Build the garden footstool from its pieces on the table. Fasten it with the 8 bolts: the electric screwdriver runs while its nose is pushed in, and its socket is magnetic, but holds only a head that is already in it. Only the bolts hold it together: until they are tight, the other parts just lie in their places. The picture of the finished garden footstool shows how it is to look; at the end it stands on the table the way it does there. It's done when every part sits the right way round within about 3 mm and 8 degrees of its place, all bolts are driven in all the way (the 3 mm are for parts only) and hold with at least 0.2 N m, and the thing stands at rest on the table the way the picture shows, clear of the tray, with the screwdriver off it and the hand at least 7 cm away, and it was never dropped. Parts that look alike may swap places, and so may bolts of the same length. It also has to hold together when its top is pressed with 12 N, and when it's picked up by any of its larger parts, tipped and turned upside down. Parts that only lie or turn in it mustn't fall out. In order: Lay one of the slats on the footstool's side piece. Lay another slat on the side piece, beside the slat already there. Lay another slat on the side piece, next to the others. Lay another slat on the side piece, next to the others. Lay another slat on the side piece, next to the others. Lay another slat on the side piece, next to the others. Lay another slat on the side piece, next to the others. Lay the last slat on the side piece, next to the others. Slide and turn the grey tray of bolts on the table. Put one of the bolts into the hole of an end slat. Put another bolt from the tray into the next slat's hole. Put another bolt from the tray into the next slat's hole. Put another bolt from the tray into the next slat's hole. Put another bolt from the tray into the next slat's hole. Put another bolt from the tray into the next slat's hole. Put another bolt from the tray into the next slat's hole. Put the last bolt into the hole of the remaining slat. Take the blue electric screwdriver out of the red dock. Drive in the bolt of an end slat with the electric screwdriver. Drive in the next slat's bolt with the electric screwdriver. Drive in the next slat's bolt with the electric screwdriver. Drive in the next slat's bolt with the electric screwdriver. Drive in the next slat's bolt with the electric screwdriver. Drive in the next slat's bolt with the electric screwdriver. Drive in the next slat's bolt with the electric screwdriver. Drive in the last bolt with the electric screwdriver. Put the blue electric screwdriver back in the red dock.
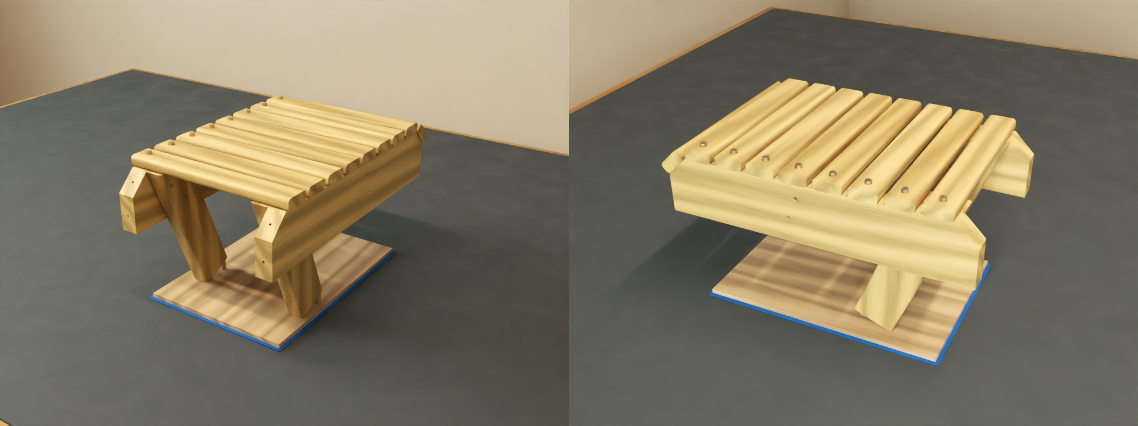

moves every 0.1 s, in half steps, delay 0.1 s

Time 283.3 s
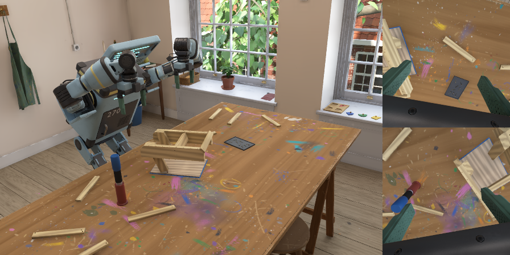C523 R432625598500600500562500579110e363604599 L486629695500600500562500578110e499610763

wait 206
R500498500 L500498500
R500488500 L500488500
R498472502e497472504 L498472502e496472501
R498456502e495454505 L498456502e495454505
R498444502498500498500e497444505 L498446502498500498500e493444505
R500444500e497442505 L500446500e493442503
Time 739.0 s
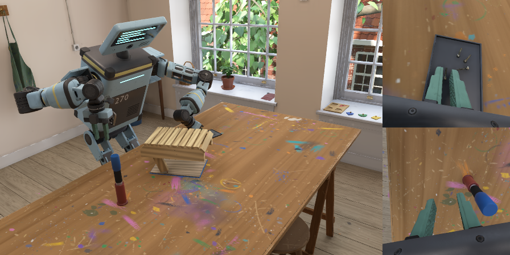C523 R400647574500600500597500475035e325605588 L510711713559571540556500417013e514640752

hold
L500502500
L500502500500500500487
hold
hold
hold
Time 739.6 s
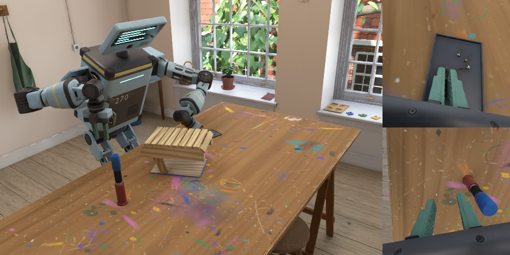C523 R400647574500600500597500475035e325605588 L510711713559571540556500417006e514640752

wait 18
L502498500
L502492500
L500480498498498502500
L497470495497498505500
L494458491491500513500
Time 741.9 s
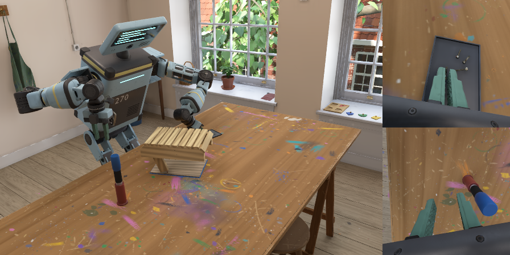C523 R400647574500600500597500475035e325605588 L510706712556573538556500417006e515638754

L491448482486500518500
L490440469483500523500
L486438458482498529500e509458516
L484434448480498531500
L479432441480500531500
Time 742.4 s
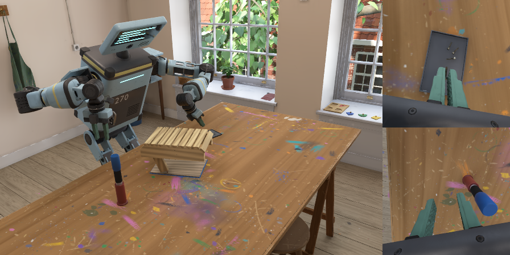C523 R400647574500600500597500475035e325605588 L506688702535590524557500418006e517628759

L475434434480500531500
L474434427478498528500
L473434421478498528500
L474434417480500529500
L472438417480500531500
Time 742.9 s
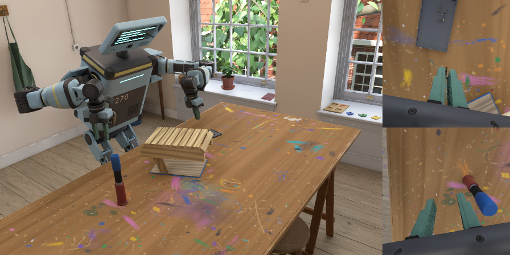C523 R400647574500600500597500475035e325605588 L499672683511599507557500418006e517623752

L470442416478498530500e495486462
L470450416478498528500
L470456416478500528500
L471464419478500530500
L474474425478498530500
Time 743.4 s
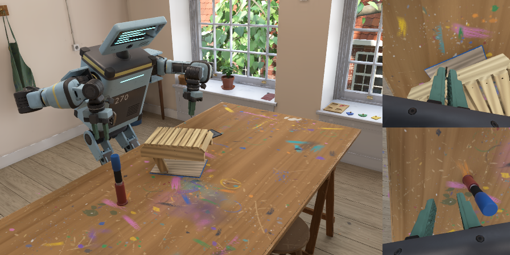C523 R400647574500600500597500475035e325605588 L491658660482598487558500419006e515622741

L476486436478498530500
L479498443478498530500
L483508454478498528500
L487518465480498527500
L492526478483500521500
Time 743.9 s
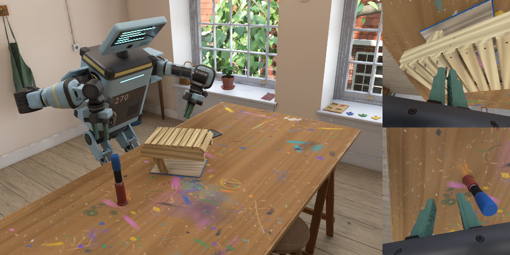C523 R400647574500600500597500475035e325605588 L486658645457584468560500420006e513631737

L495530487489500516500
L497524493494498509500
L498518498497500504500
L500510498498500502500
L500506500
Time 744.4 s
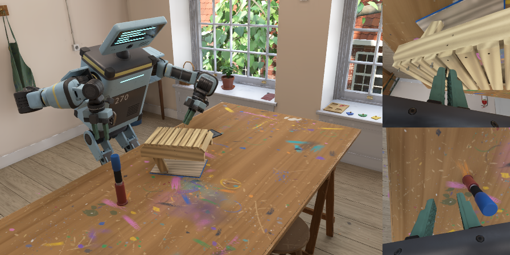C523 R400647574500600500597500475035e325605588 L485664643450578463560500420006e512638739

hold
hold
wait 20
L500502500
L502504500
L502508500
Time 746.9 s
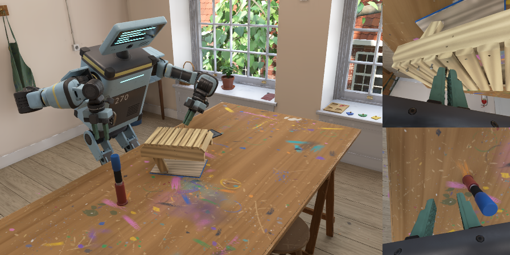C523 R400647574500600500597500475035e325605588 L485664643450578463560500420006e512638739

L500510500
L500508500
L500506500
hold
L500504500
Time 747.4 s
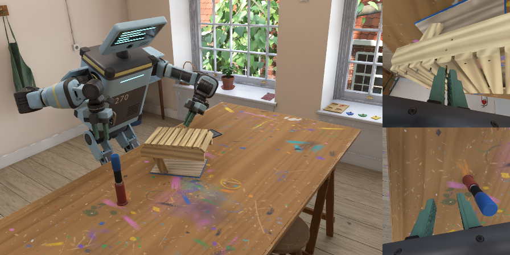C523 R400647574500600500597500475035e325605588 L485666643450578463560500420006e512639739

L500504500
L500506500
hold
L502504500
L502504502
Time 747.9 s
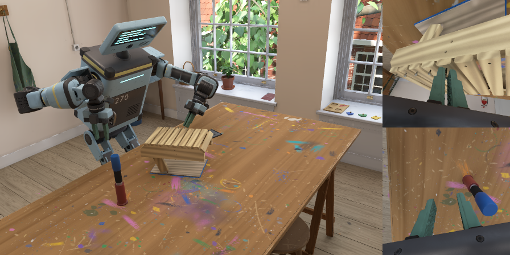C523 R400647574500600500597500475035e325605588 L485667643450578463560500420006e511639739

hold
hold
hold
hold
hold
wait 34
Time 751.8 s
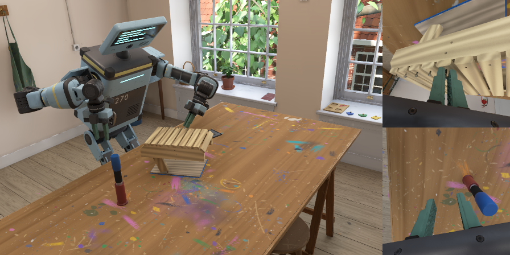C523 R400647574500600500597500475035e325605588 L485668643450578463560500420006e511640740

hold
hold
hold
hold
hold
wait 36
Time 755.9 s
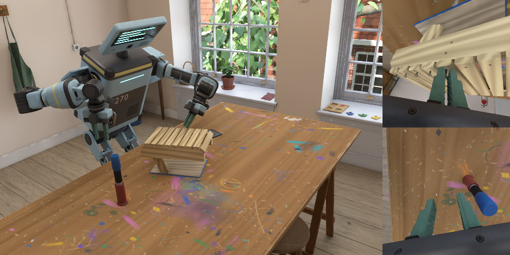C523 R400647574500600500597500475035e325605588 L485668643450578463560500420006e511640740

hold
hold
hold
hold
hold
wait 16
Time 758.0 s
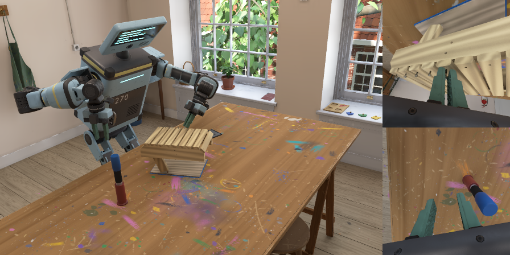C523 R400647574500600500597500475035e325605588 L485668643450578463560500420006e511640740

L502500500500500500514
L502500500500500500507
hold
hold
L500498500
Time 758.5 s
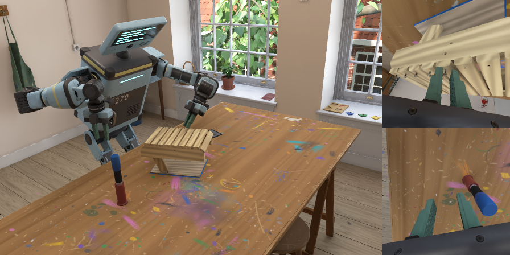C523 R400647574500600500597500475035e325605588 L485668643450578463560500420013e511640740

L502494502
L505486505502500498500
L507476507503502496500
L508470510506502491500
L509466514511502486500
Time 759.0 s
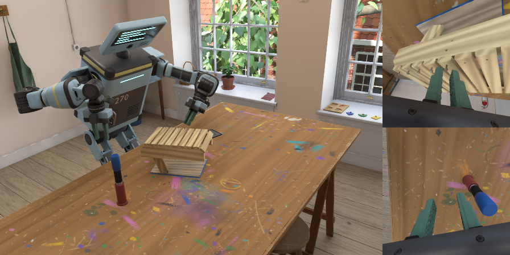C523 R400647574500600500597500475035e325605588 L487662645454582466559500419013e512636740

L511470518514504480500
L511476525517506475500
L512482531520506473504
L515490538520506473500
L518498544520506471500
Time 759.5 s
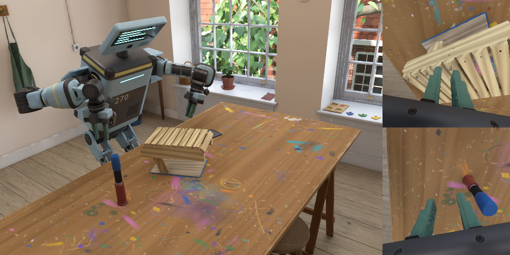C523 R400647574500600500597500475035e325605588 L491657654474595483555500416017e514625738

L520504551520506471500
L523512558520504471500
L525518566520506471500
L525524570518506471500
L528528573518506471500
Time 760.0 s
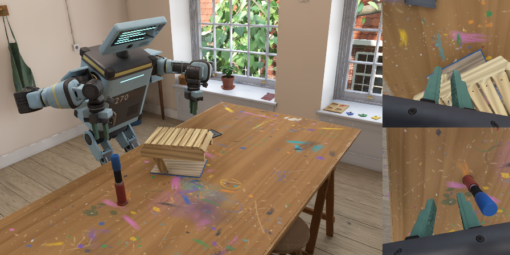C523 R400647574500600500597500475035e325605588 L497661671501600501551501414017e516619744

L528534573518506471500e509480536
L527540577518506471500e507472538
L529544579518506471504
L531550580517506469500
L529558577516506471500
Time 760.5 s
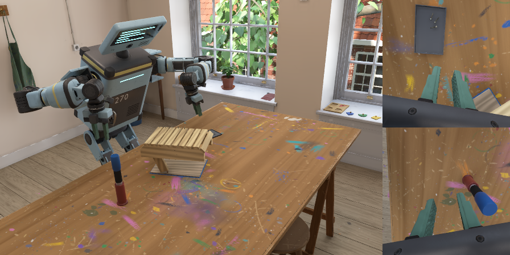C523 R400647574500600500597500475035e325605588 L504672691527595515546501411021e518617755

L532560574516508471500
L533564568514508470500e500520529
L534568566515508468500
L533570558512510470503
L532572545511510474500
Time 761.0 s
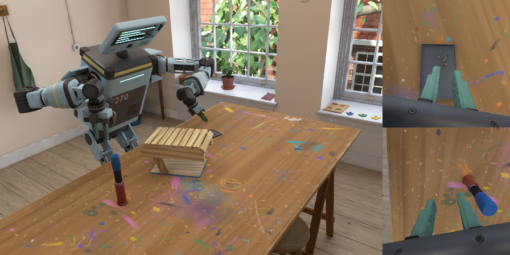C523 R400647574500600500597500475035e325605588 L514693711556579524538501408024e518624762

L528568534509508477500
L522556523506506481496e498526491
L516538511504504489500
L512520502
L504510501
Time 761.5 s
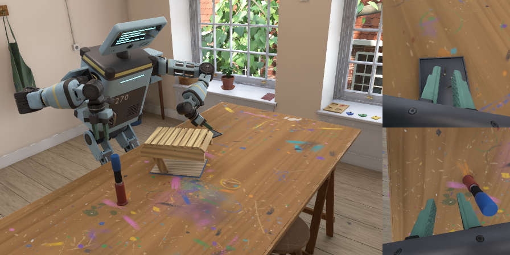C523 R400647574500600500597500475035e325605588 L519704715566571525534501406020e517631762

L502504500500500500500
hold
hold
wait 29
L500502500500500500490
L498504502
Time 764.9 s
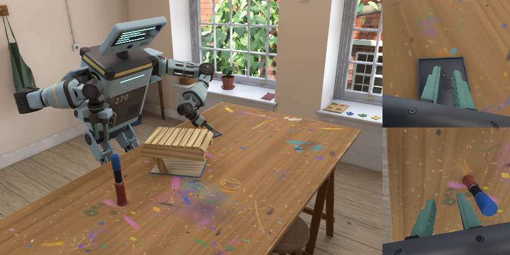C523 R400647574500600500597500475035e325605588 L520704715566571525534501406020e517631762

L498506502
L500508502
L499512504500502500500
L497512504
L498510502
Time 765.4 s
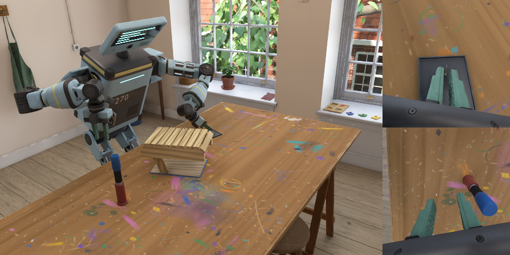C523 R400647574500600500597500475035e325605588 L519707716567571524534501406010e517632762

L500510502
L500512502
L500512502500502500500
L498510502
L498508500
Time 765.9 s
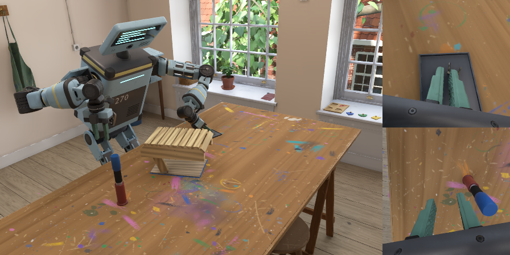C523 R400647574500600500597500475035e325605588 L519710716567570524533501406010e516634762

L500506500
L500506500
hold
L500504500
L500500500
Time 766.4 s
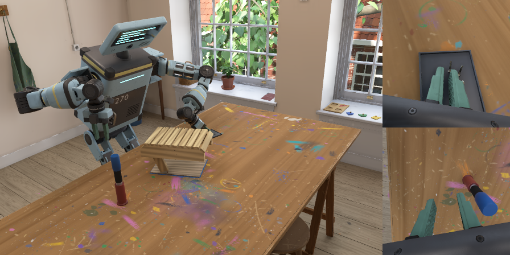C523 R400647574500600500597500475035e325605588 L519711716567570524533501406010e516635761

hold
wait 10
L500498500
L500498498
L501500494
L502500492
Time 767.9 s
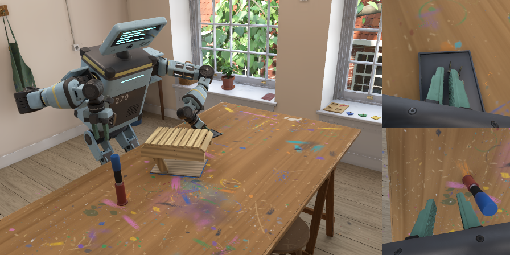C523 R400647574500600500597500475035e325605588 L519711716567570524533501406010e516635761

L503500496
L504500501
L506500501
L506500501
L508500502
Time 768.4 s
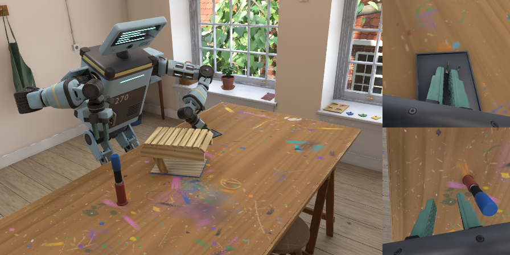C523 R400647574500600500597500475035e325605588 L520711715567571524533501406010e516634761

L507500504
L505500503
L504500503
L502502500
hold
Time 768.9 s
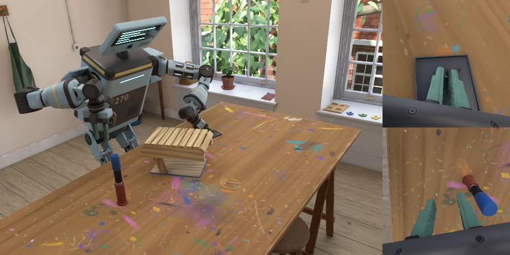C523 R400647574500600500597500475035e325605588 L522711716567570524533501406010e516634762

L500502500
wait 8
L500500500500500500490
hold
hold
hold
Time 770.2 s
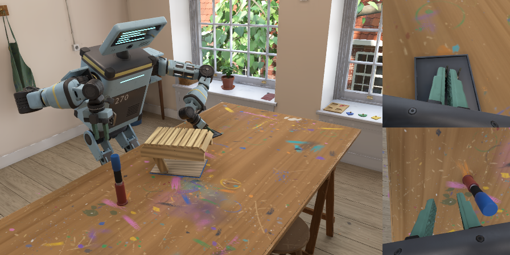C523 R400647574500600500597500475035e325605588 L522711716567570524533500406006e516634762

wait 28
L500498500
L502492500
L500480500499500504500
L498470498496500507500
L496460491496500511500
L491454484494498519500
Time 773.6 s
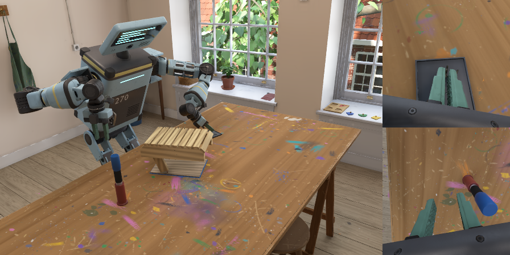C523 R400647574500600500597500475035e325605588 L521703715562576522533501405006e517630766

L489448473491498527500e505460517
L485440462488500530500
L481436451487500532500
L479438445489498533500
L474434436490498531500
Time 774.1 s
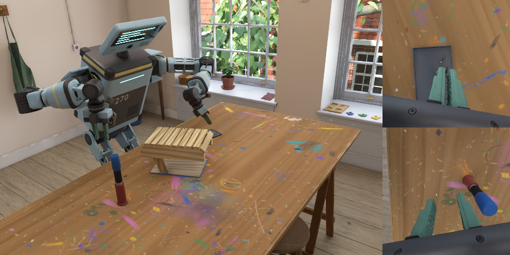C523 R400647574500600500597500475035e325605588 L517688704539591514534500406006e518621768

L471436431488500530500
L470440425488500530500e501474464
L473444421488498530500
L473446419488498530500
L472446417488500530500
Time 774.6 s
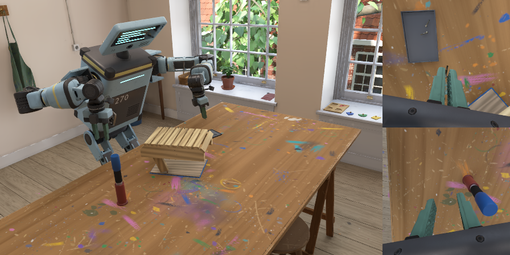C523 R400647574500600500597500475035e325605588 L509671683511599504535500406006e518615757

L470450414488500530500
L470454414488500530500
L472460417488498530500
L473462419488498530500
L472468425487500532500
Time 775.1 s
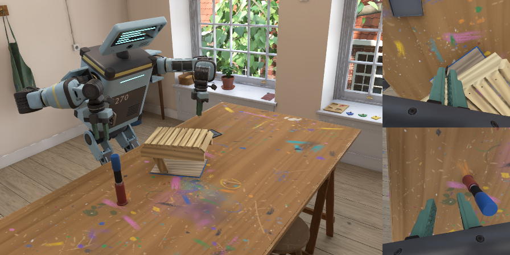C523 R400647574500600500597500475035e325605588 L501659660482598493536500407006e515615740

L471476431487500532500
L476490438488498530500
L480500447488498530500
L484512460488498530500
L487520471488498528500
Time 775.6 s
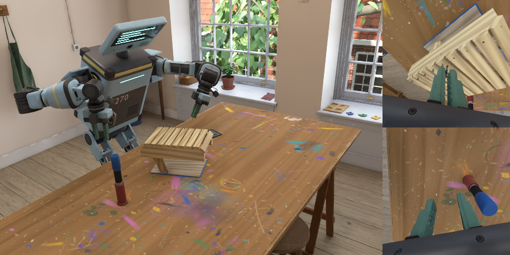C523 R400647574500600500597500475035e325605588 L494656644453587482536500407006e511621729

L489526482491500523500
L494528491493500517500
L497524495496498509500
L500518498
L500510500500500500500
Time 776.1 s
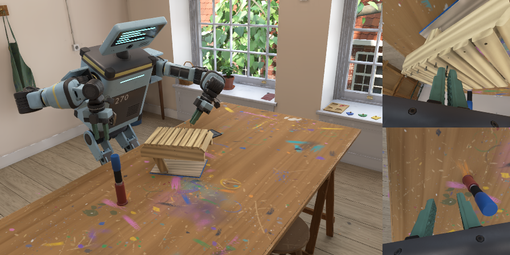C523 R400647574500600500597500475035e325605588 L493663641442579477537500407006e510628729

hold
hold
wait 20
L500502500
L500504500
L500504500
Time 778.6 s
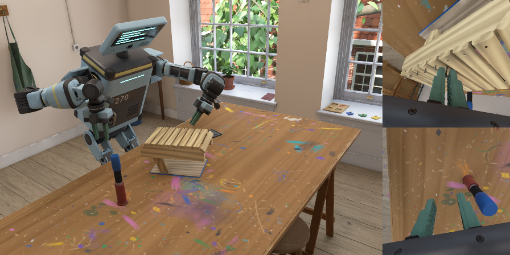C523 R400647574500600500597500475035e325605588 L493664641442579477537500407006e510629729

L500506500
L500508500
L500506500
L500504500
L500506502
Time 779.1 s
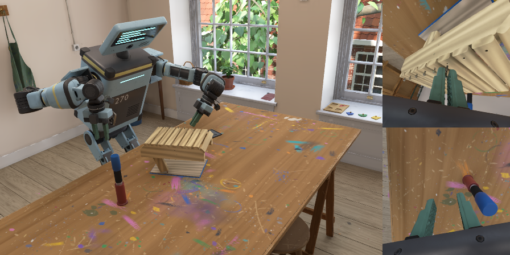C523 R400647574500600500597500475035e325605588 L493665641442579477537500407006e510629729

hold
L502502502
L502502500
L500504500
L498504500
L498506500
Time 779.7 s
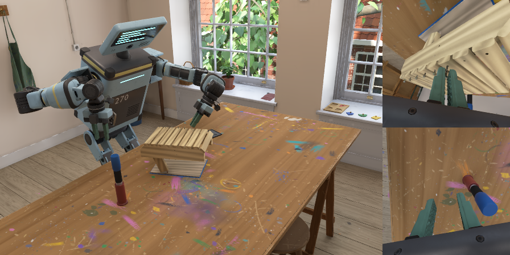C523 R400647574500600500597500475035e325605588 L493666641442578477537500407006e510630729

hold
L500508500
hold
L500500500500500500500
hold
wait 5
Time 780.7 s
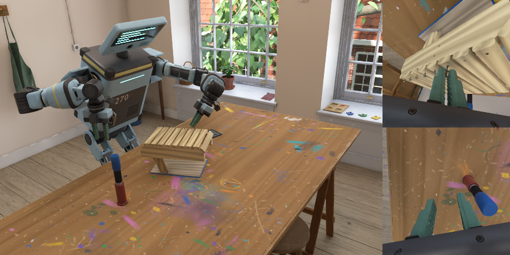C523 R400647574500600500597500475035e325605588 L493666641442578477537500407006e510630729

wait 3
L500498500
hold
L498496498
hold
hold
